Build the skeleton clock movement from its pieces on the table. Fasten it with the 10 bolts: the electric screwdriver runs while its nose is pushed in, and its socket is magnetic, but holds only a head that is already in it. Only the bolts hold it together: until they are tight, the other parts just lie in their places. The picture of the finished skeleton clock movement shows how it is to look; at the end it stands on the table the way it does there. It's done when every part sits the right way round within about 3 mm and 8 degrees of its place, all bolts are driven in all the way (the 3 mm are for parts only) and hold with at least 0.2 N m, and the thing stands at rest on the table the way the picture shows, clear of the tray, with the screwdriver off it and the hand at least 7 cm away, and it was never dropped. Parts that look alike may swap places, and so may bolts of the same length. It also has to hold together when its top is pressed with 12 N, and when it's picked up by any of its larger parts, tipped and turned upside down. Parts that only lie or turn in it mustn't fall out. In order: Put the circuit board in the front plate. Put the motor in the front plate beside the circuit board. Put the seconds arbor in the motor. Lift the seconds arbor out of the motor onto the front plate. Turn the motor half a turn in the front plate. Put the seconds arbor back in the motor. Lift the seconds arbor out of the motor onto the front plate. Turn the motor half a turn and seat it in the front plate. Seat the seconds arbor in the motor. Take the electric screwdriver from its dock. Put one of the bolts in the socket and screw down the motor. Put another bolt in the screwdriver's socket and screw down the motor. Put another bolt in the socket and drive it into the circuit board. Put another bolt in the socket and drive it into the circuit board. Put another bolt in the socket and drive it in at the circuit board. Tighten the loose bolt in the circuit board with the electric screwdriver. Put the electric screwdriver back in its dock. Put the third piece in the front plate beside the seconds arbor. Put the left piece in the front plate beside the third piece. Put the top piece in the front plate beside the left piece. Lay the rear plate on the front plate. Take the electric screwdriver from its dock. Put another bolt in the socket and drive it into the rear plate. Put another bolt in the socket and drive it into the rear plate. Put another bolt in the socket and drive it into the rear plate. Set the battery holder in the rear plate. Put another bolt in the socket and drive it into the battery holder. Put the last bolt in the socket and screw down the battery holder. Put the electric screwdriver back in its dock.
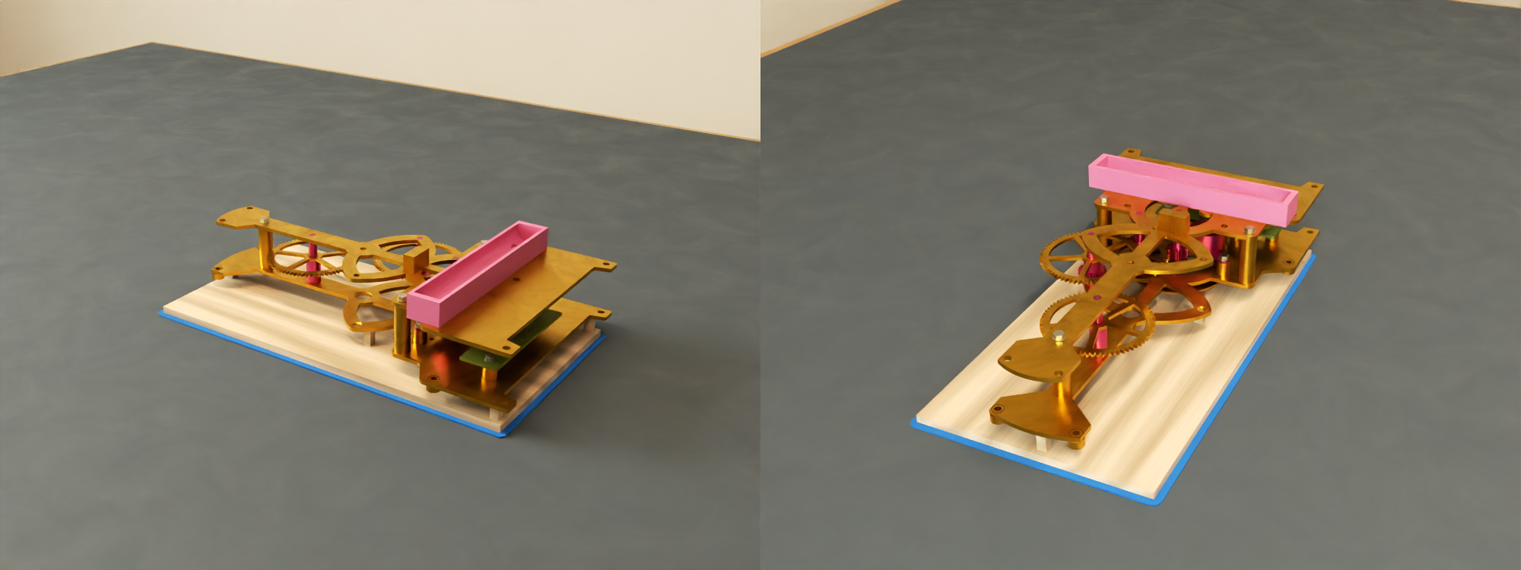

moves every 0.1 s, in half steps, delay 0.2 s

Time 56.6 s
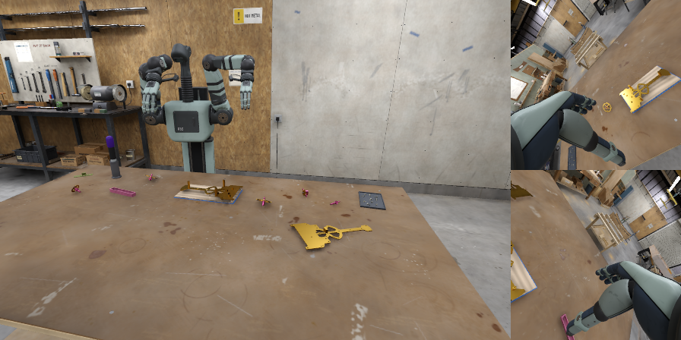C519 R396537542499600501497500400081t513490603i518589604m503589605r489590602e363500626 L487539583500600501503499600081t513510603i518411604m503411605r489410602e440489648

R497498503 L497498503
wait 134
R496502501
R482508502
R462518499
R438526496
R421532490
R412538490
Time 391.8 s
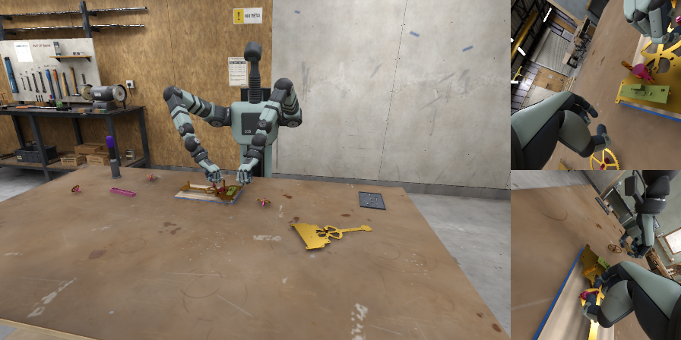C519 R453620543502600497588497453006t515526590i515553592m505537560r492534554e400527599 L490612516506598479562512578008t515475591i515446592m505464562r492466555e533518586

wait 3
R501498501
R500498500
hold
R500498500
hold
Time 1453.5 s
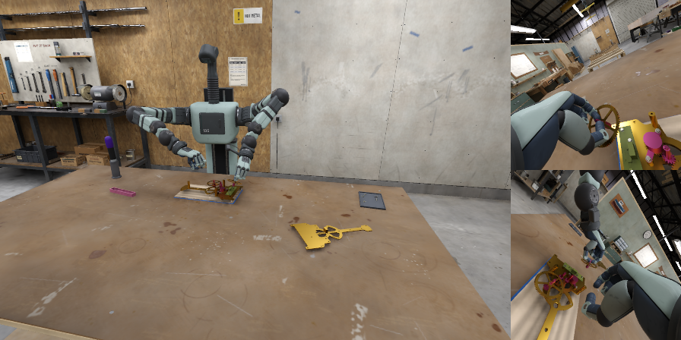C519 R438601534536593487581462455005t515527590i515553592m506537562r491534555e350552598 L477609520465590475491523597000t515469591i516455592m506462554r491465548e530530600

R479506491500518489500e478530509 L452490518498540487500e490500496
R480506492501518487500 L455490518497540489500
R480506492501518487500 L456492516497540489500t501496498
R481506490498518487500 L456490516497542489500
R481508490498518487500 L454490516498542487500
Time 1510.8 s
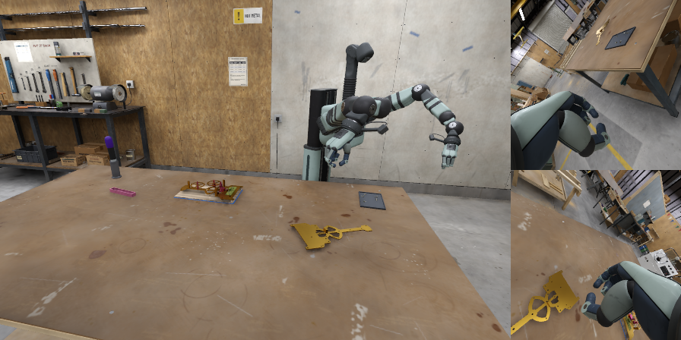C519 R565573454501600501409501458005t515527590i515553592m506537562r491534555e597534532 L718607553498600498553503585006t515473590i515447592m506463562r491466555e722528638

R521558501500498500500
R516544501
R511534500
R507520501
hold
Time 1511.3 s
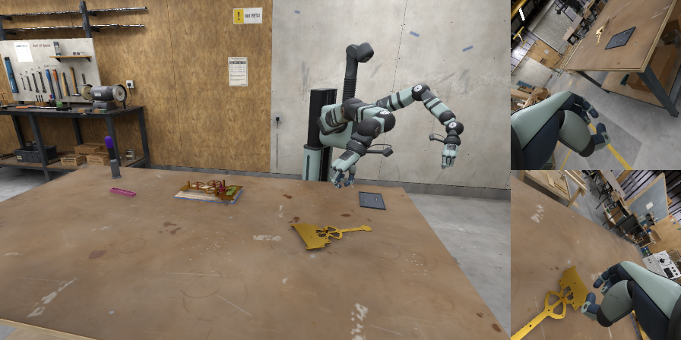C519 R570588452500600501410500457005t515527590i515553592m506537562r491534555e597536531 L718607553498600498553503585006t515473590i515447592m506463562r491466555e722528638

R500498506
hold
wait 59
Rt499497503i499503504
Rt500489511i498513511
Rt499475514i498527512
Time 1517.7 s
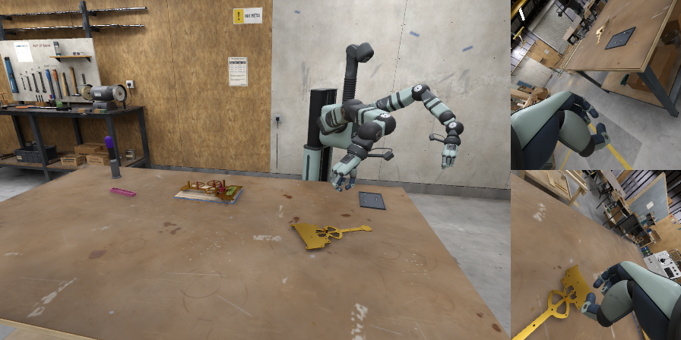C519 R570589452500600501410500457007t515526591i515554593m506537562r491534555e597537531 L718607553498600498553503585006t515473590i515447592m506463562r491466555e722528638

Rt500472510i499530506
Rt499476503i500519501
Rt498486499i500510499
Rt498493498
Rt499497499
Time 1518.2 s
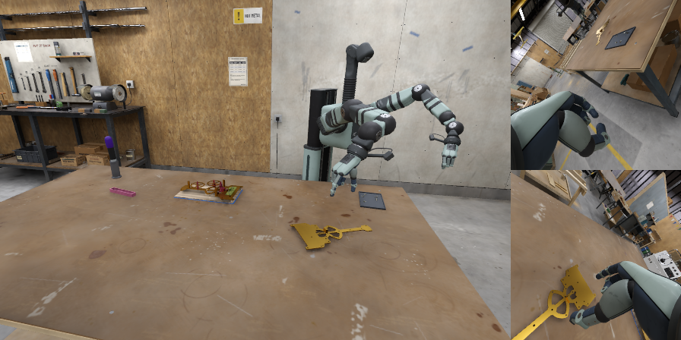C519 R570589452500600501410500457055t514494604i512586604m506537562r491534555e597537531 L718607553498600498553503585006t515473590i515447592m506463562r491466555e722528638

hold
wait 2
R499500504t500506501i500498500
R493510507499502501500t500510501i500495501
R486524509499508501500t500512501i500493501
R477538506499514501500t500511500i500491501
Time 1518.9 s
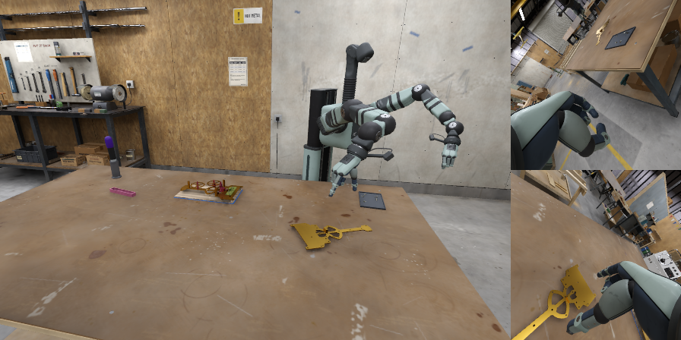C519 R569591452499600501409500458051t513497604i512585604m506537562r491534555e596537531 L718607553498600498553503585006t515473590i515447592m506463562r491466555e722528638

R473552505499516501500t500511500i500490501
R470564508497518503500t500511500i500489500
R471566510497520503500t500512500i500489500
R475556512499516501500t500512500i500489500
R482546507499510501500t500509500i500490500
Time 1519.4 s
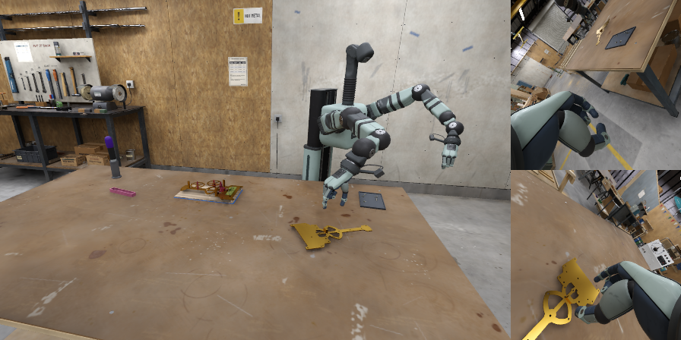C519 R562605453498600500404498472029t513513604i512570605m506537562r491534555e595547528 L718607553498600498553503585006t515473590i515447592m506463562r491466555e722528638

R490534504497506500500t500508500i500489500
R497524503t500498500i500496500
R499510504500500500500t500504499i501494499m500500499r500500499
R500502506t500507498i501492498m500500497r500500497
hold
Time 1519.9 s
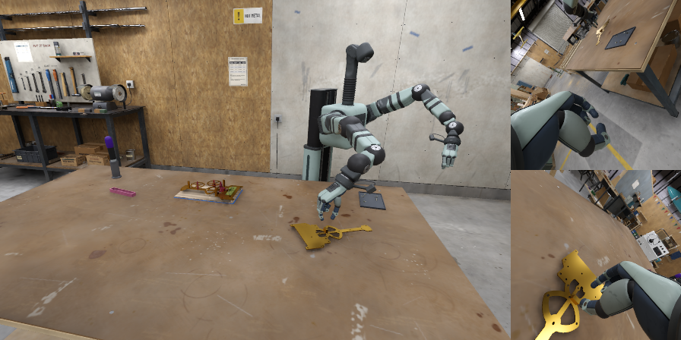C519 R560614453497600499403497477012t513522604i513557605m506537562r491534555e595553527 L718607553498600498553503585006t515473590i515447592m506463562r491466555e722528638

Rm500500497r500500498
Rm500500497r500500498
Rt500501500i500499500r500500498
Rt500501500i500499500m500500497r500500498
Rt500502500i500499500r500500498
Ri500499500m500500498r500501498
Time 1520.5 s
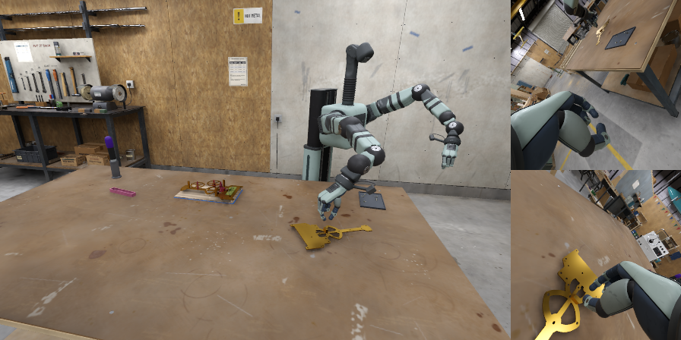C519 R560614453497600499403497477002t513529603i514550604m506537556r492534550e595553527 L718607553498600498553503585006t515473590i515447592m506463562r491466555e722528638

Rt500502500i500498500m500501499
Rr500501499
Rt500494502i499505502m500500504r500499505
Rr500499505
Rr500499505
Rm499500502r500500503
hold
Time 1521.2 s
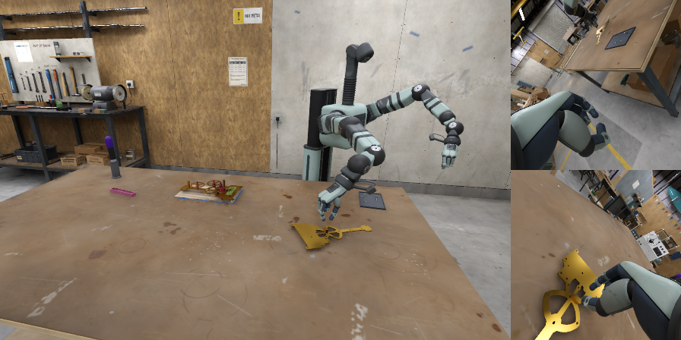C519 R560614453497600499403497477008t513525604i513554606m506537558r492534554e595553527 L718607553498600498553503585006t515473590i515447592m506463562r491466555e722528638

Rm500500502
Rm500500502
hold
Rm500500502
hold
R499502504
R500518503
R500532503
R499532504
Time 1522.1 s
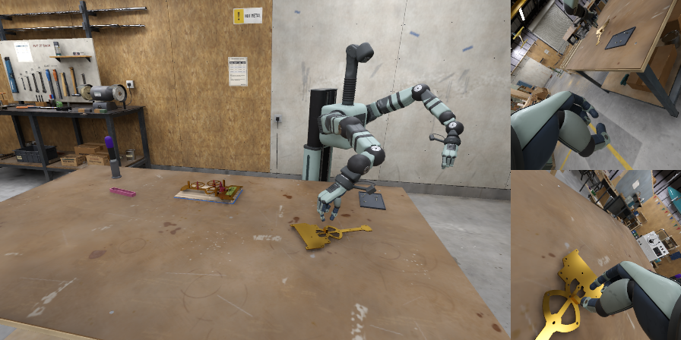C519 R560615453497600499403497477009t513524605i513554606m505537562r492534555e595554526 L718607553498600498553503585006t515473590i515447592m506463562r491466555e722528638

R497524503500502500500
R499512504
hold
hold
hold
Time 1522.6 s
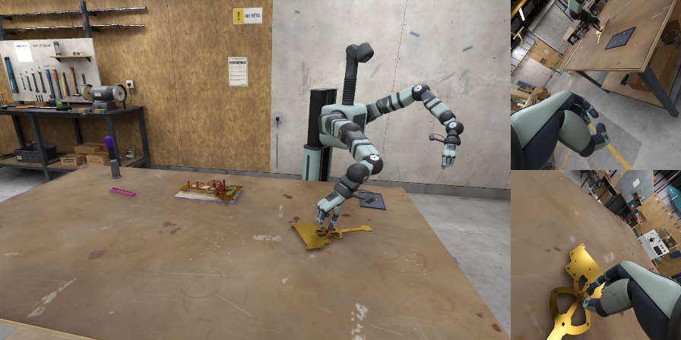C519 R560622453497600500403497478009t513524605i513554606m505537562r492534555e595559526 L718607553498600498553503585006t515473590i515447592m506463562r491466555e722528638

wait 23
R499502504
R500506503500498500500
R500508503
R499508504
R497506506
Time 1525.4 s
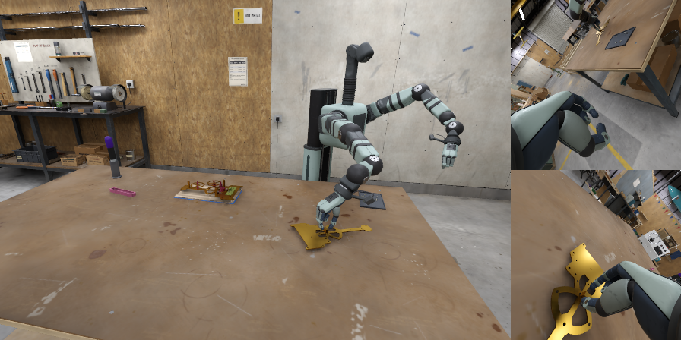C519 R560624453497600500403497477009t513524605i513554606m505537562r492534555e595560526 L718607553498600498553503585006t515473590i515447592m506463562r491466555e722528638

R497504506
R500504506
hold
R500498506
hold
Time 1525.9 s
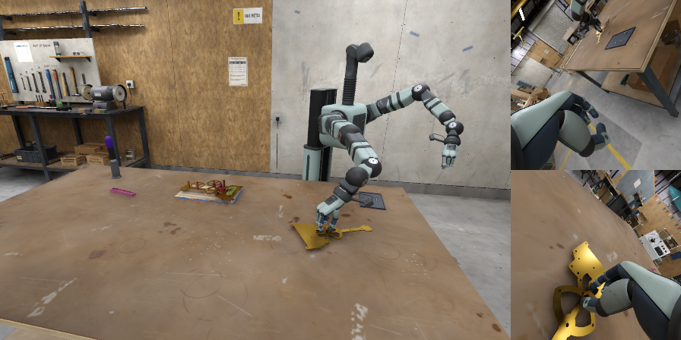C519 R559625453497600499403497477009t513524605i513554606m505537562r492534555e595561526 L718607553498600498553503585006t515473590i515447592m506463562r491466555e722528638

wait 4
R501498504i500500499
R501496504
hold
hold
Ri500500501
hold
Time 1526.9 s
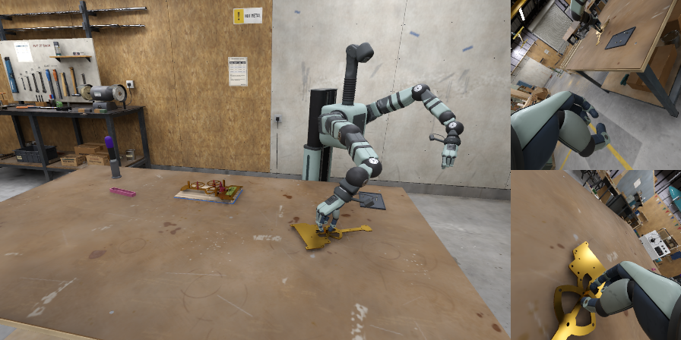C519 R560625453497600500403497477009t513524605i513554606m505537562r492534555e595561526 L718607553498600498553503585006t515473590i515447592m506463562r491466555e722528638

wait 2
Rt500504500i500496500
Rt500506500i501494500
Ri501494500
Rt500505500i501494500
Rt500501500i501493500
Rt500502499i500494499
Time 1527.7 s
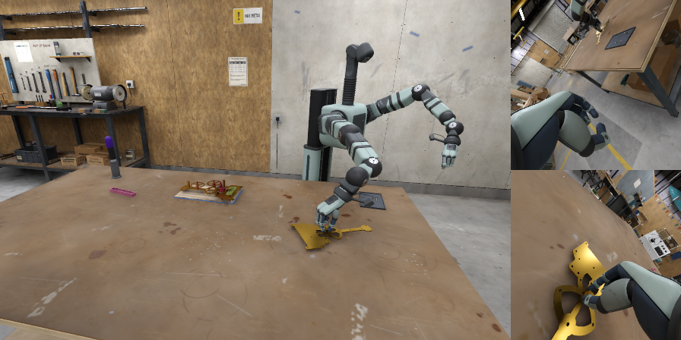C519 R560625453497600500403497477001t513529605i514548606m505537562r492534555e595561526 L718607553498600498553503585006t515473590i515447592m506463562r491466555e722528638

Rt500510497i501490496m500500499r500500499
Rt502519493i503484492m500500497r500500497
Rt502525489i504480489
Rm500500497
Rt503525489i505478489m500500497r500500498
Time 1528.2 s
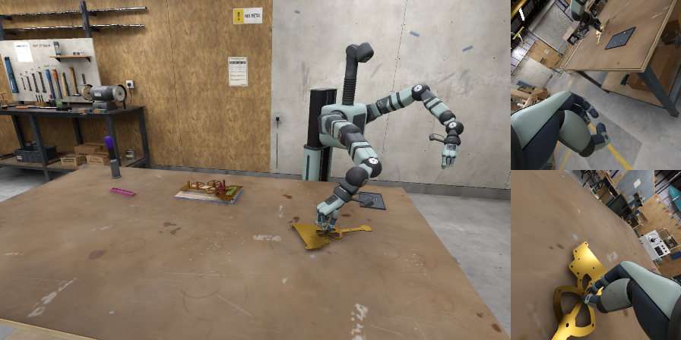C519 R559625453497600500403497477000t513530605i514545605m505537559r492534553e595561526 L718607553498600498553503585006t515473590i515447592m506463562r491466555e722528638

Rr500500498
Rm500500497r500500498
Rr500500498
Rm500500498r500500498
R500496506m500500498r500501498
R500488506499500501500m500500498r500501498
R500480506499500504500t502524490m500501498
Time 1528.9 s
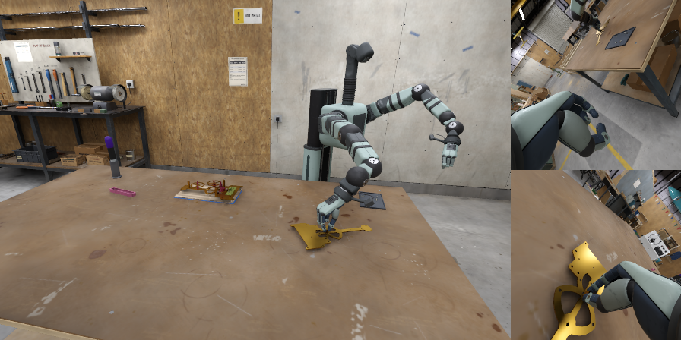C519 R560625453497600500403497477000t513531604i514545606m505537554r492535549e595561526 L718607553498600498553503585006t515473590i515447592m506463562r491466555e722528638

R502470507497500506500r500501499
R502462507497500509500i505476488r500501499
R502458507496500510500r500501499
R503460506496500510500
R503466506497500509500t504522490
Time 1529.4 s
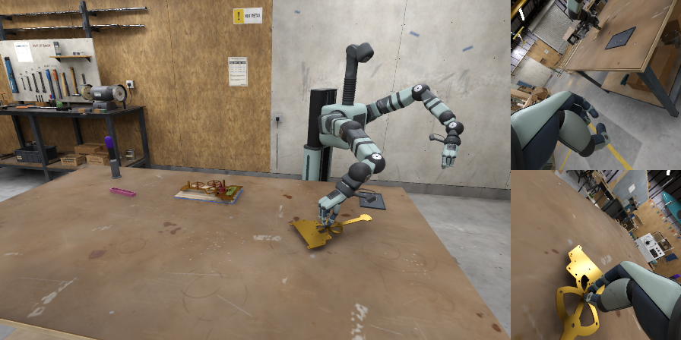C519 R560618453491600498403491477000t512532604i513546606m505538553r492536547e596556526 L718607553498600498553503585006t515473590i515447592m506463562r491466555e722528638

R500474506499500507500
hold
hold
hold
R500494506
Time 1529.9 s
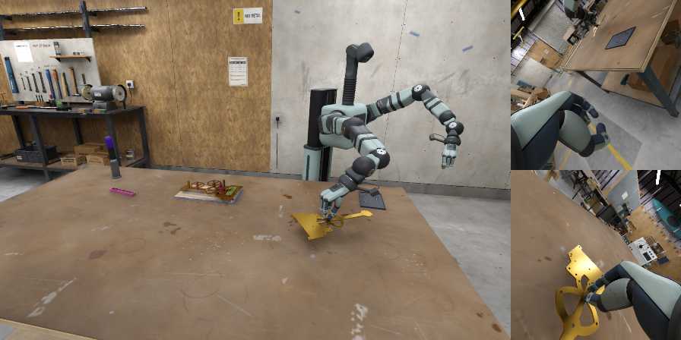C519 R560614453487599497404486477000t512532604i513546606m505538553r492536547e598554527 L718607553498600498553503585006t515473590i515447592m506463562r491466555e722528638

hold
hold
hold
hold
hold
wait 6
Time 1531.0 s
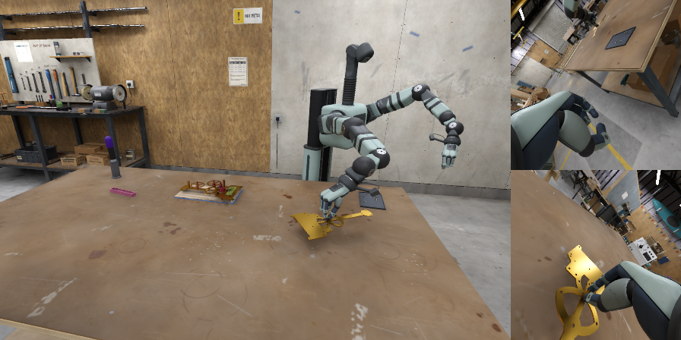C519 R560613453487599497404486477000t512532604i513546606m505538553r492536547e598554527 L718607553498600498553503585006t515473590i515447592m506463562r491466555e722528638

hold
hold
hold
hold
hold
Rt504522490
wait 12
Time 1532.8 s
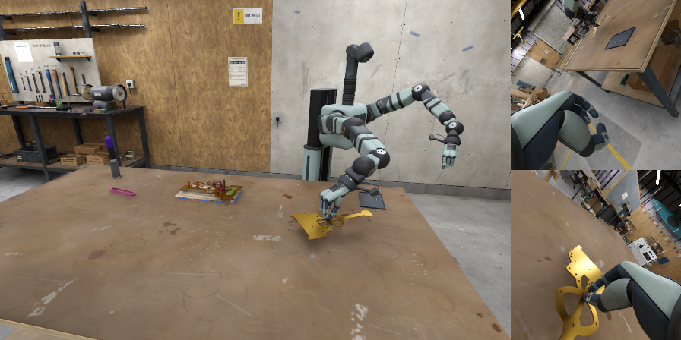C519 R560613453487599497404486477000t512532604i513546606m505538553r492536547e598554527 L718607553498600498553503585006t515473590i515447592m506463562r491466555e722528638

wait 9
Rt505522491
hold
hold
Rt504522490
hold
hold
hold
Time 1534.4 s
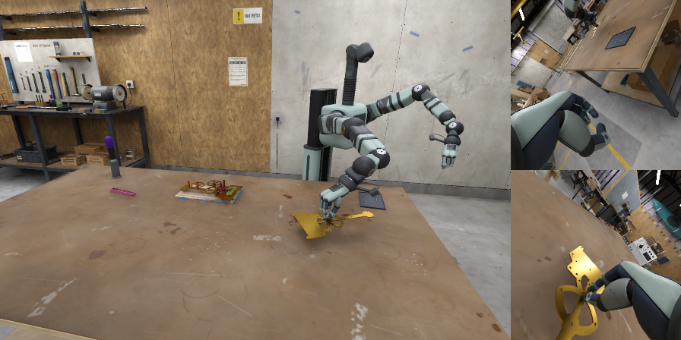C519 R560613453487599497404486477000t513532605i513546606m505538553r492536547e598554527 L718607553498600498553503585006t515473590i515447592m506463562r491466555e722528638

hold
hold
hold
hold
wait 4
Rt503522491
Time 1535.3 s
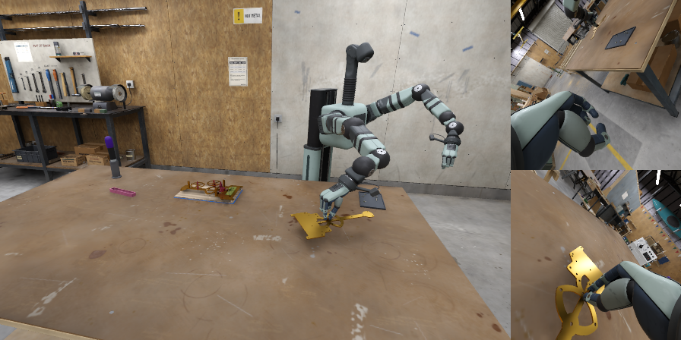C519 R560613453487599497404486477000t513532604i513546606m505538553r492536547e598554527 L718607553498600498553503585006t515473590i515447592m506463562r491466555e722528638

hold
hold
Rt503522490
hold
hold
hold
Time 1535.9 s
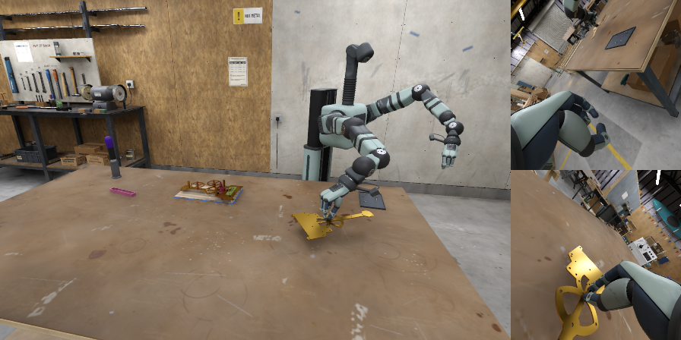C519 R560613453487599497404486477000t513532605i513546606m505538553r492536547e598554527 L718607553498600498553503585006t515473590i515447592m506463562r491466555e722528638

hold
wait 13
Ri505475487
hold
hold
hold
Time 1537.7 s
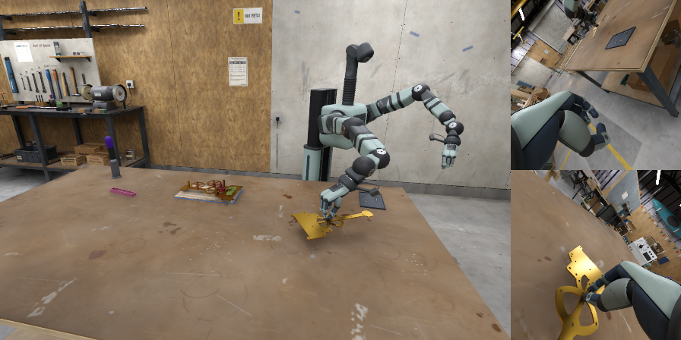C519 R560613453487599497404486477000t513532605i514546606m505538553r492536547e598554527 L718607553498600498553503585006t515473590i515447592m506463562r491466555e722528638

hold
hold
hold
hold
hold
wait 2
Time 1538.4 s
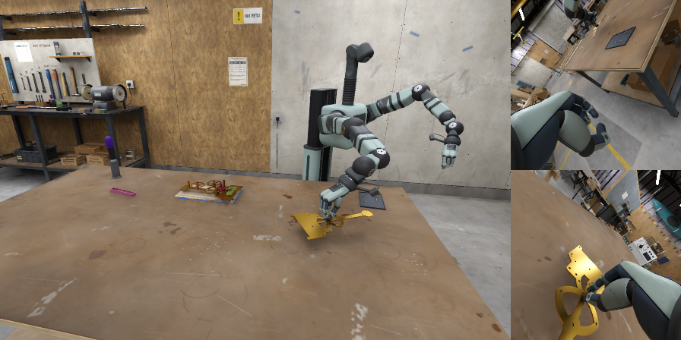C519 R560613453487599497404486477000t513532605i514546606m505538553r492536547e598554527 L718607553498600498553503585006t515473590i515447592m506463562r491466555e722528638

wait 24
R499488504
R499480504
R497478509499504501500
R496484516499510501500
R496490521500516500500
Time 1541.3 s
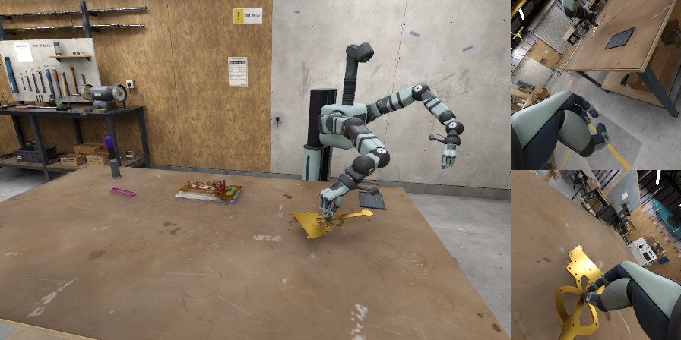C519 R560611453487599497404486477000t513532605i514546606m505538553r492536547e598553527 L718607553498600498553503585006t515473590i515447592m506463562r491466555e722528638

R496492524501520501500
R495494526500524503500
R496496527499526501500
R495496528500526500500
R494496533500526500500
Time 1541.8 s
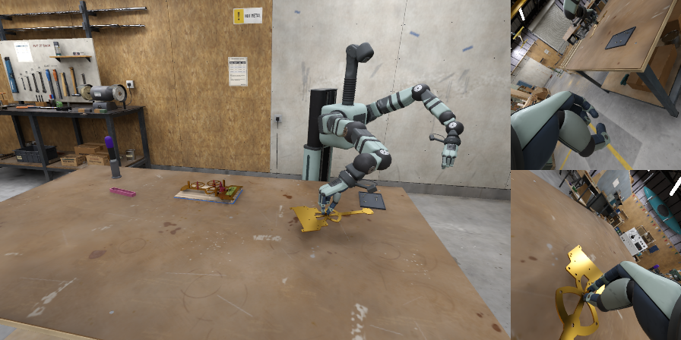C519 R559610457485599500401485494000t512532605i514546606m505538553r492536547e601560526 L718607553498600498553503585006t515473590i515447592m506463562r491466555e722528638

R495496531500528503500
R494498530500528503500
R492498528501528501500
R491496527500526500500
R491494527500526500500
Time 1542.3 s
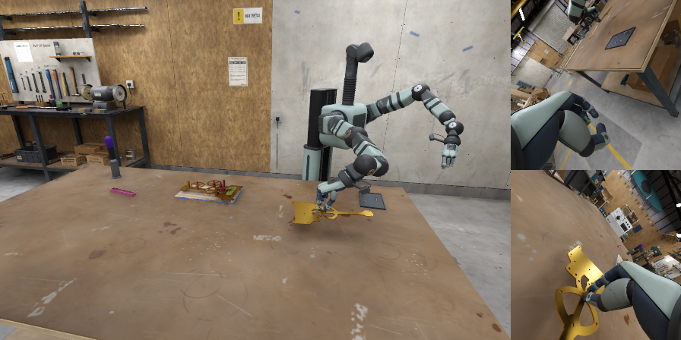C519 R557611465485599504404484522000t512532605i514546606m505538553r492536547e601564526 L718607553498600498553503585006t515473590i515447592m506463562r491466555e722528638

R492496528500528500500
R492496528501528501500
R492496528500526503500t504521491
R494496530499526501500
R494496530500526500500
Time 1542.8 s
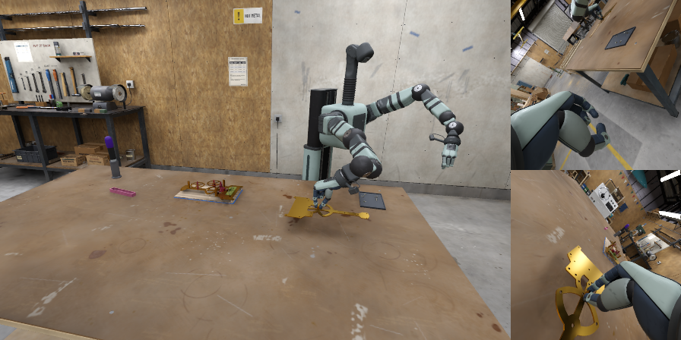C519 R555611471486599509413483546000t513532605i514546606m505538553r492536547e599565526 L718607553498600498553503585006t515473590i515447592m506463562r491466555e722528638

R494496530501526501500
R494496530501528501500
R493496527500528500500e490498499
R493496527500526500500
R492494528500526500500e493490499
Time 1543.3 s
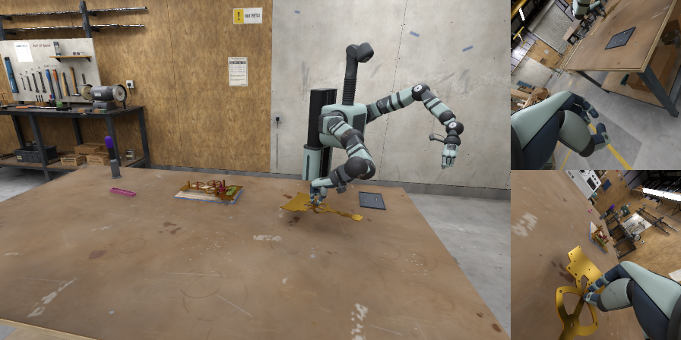C519 R553611478488599512427483566000t513532605i514546606m505538553r492536547e597565526 L718608553498600498553503585006t515473590i515447592m506463562r491466555e722528638

R492494528500528500500e492484500
R494494530501528501500
R494496530501526501500e489490500
R492496528499526501500
R495494528499526501500e489486500
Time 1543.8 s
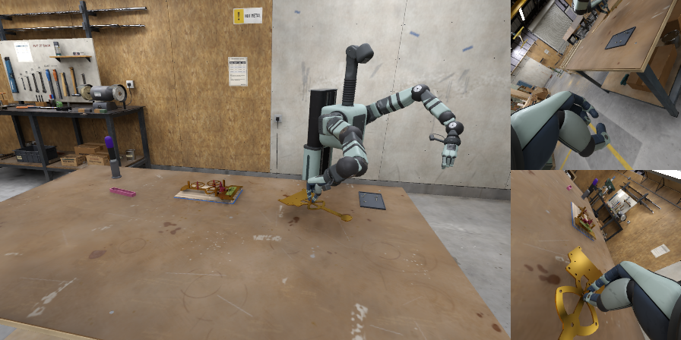C519 R552611484490598516444482581000t513532605i514546606m505538553r492536547e595562526 L718607553498600498553503585006t515473590i515447592m506463562r491466555e722528638

R494494530501526501500e487488499
R495496528501528501500e486488500
R493498527500528500500
R492496526500526500500e482490502
R491494527500526500500
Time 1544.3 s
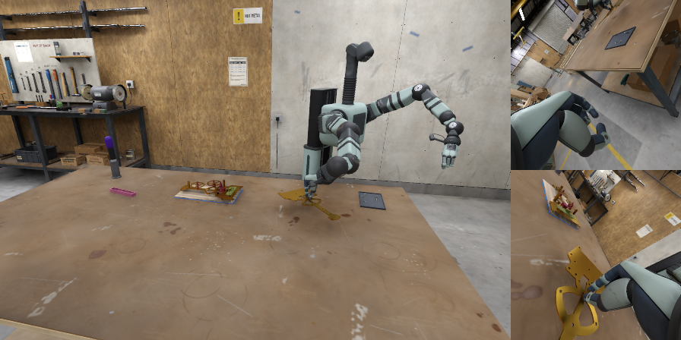C519 R550611491494598518469481593000t513532605i514546606m505538553r492536547e592557526 L718608553498600498553503585006t515473590i515447592m506463562r491466555e722528638

R492494528501528501500e479486502
R494496530501528501500i505475487
R494498530500526500500e480482503
R494496530500526500500
R493494527501526501500e477486503
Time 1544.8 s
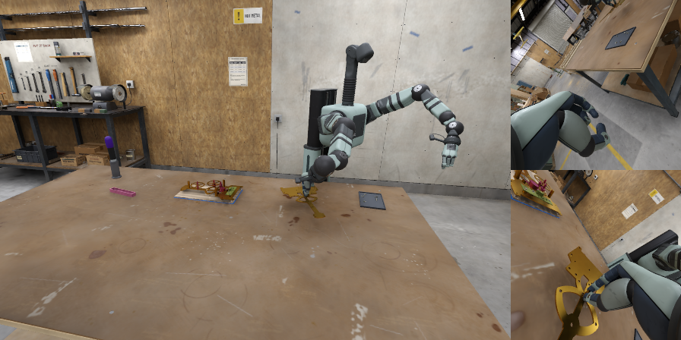C519 R548611498498598519493481598000t513532605i514546606m505538553r492536547e587552527 L718607553498600498553503585006t515473590i515447592m506463562r491466555e722528638

R495496526501528501500
R495498526500528500500e475486506
R495498526500526500500
R493494527501526501500
R492494526501528501500e473484508
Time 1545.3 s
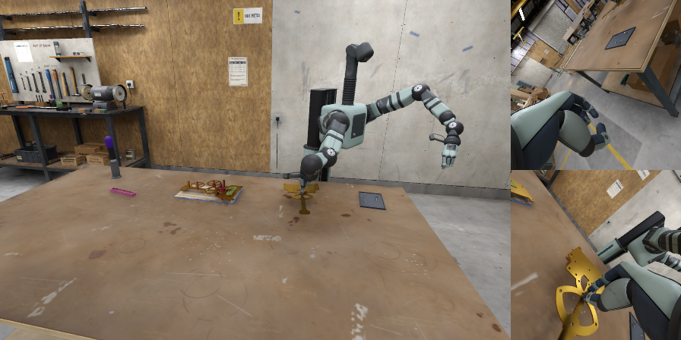C519 R547611503502598520516480597000t513532605i513546606m505538553r492536547e580548529 L718608553498600498553503585006t515473590i515447592m506463562r491466555e722528638

R492496526500528500500
R493498527500526500500
R493498527501526501500
R495496526501526501500
R493496527500528500500
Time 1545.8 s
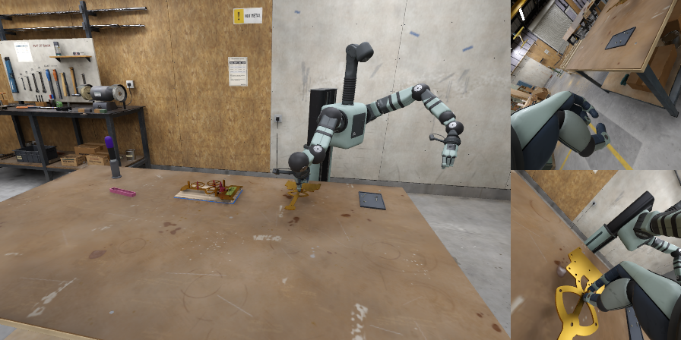C519 R545612510507598519542480589000t513532605i513546606m505538553r492536547e573544531 L718607553498600498553503585006t515473590i515447592m506463562r491466555e722527638

R493498527500528500500
R492498528500526500500
R492496528501526501500
R492494528501526501500e466490518
R493494527500526500500
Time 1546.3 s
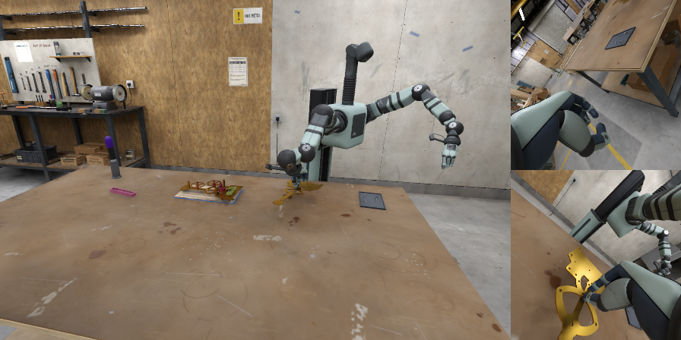C519 R543612516511598517563480575000t513532605i513546606m505538553r492536547e565541534 L718607553498600498553503585006t515473590i515447592m506463562r491466555e722527637

R495494528500528500500e462490522
R493500527501528501500
R493508527501526501500
R495522523500518500500
R497536514501510499500
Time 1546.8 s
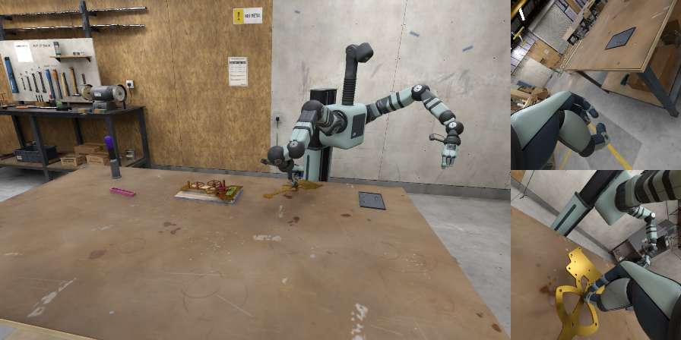C519 R541613523513598514580481556000t513532605i514546606m505538553r492536547e556539540 L718607553498600498553503585006t515473590i515447592m506463562r491466555e722528638

R499540507
R499532501500500500500
R500518503
R500504503
hold
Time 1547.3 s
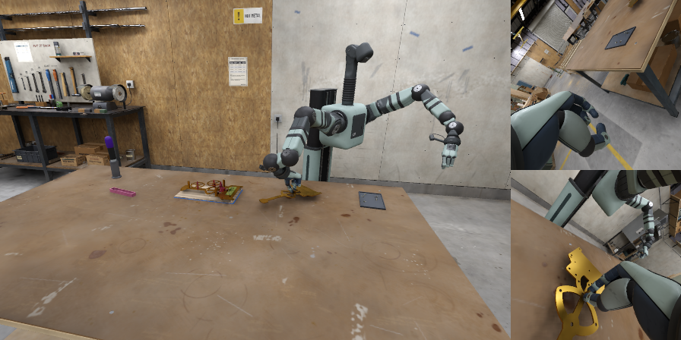C519 R541622524515598514583480553000t513532605i514546606m505538553r492536547e551546541 L718607553498600498553503585006t515473590i515447592m506463562r491466555e722528638

hold
hold
Rt502521491
hold
hold
hold
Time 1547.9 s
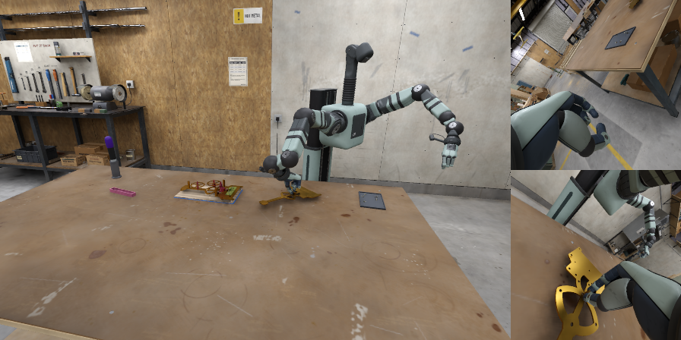C519 R541622524514598514583480553000t513532605i514546606m505538553r492536547e551546541 L718607553498600498553503585006t515473590i515447592m506463562r491466555e722528638

Rt503521491
hold
hold
hold
hold
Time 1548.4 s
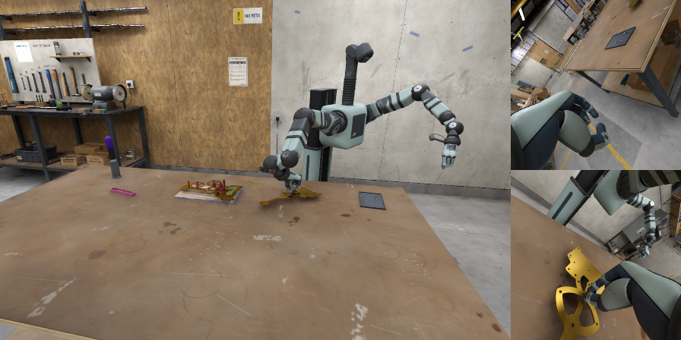C519 R541622524514598514583480553000t512532605i514546606m505538553r492536547e551546541 L718607553498600498553503585006t515473590i515447592m506463562r491466555e722528638

hold
hold
hold
hold
hold
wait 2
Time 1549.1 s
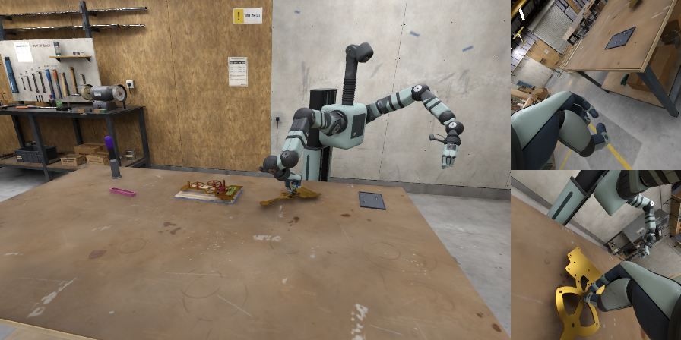C519 R541622524514598514583480553000t512532605i513546606m505538553r492536547e551546541 L718607553498600498553503585006t515473590i515447592m506463562r491466555e722528638

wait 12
R501496504
R501498504
R501502504
R501504504
R501504504
R503502503
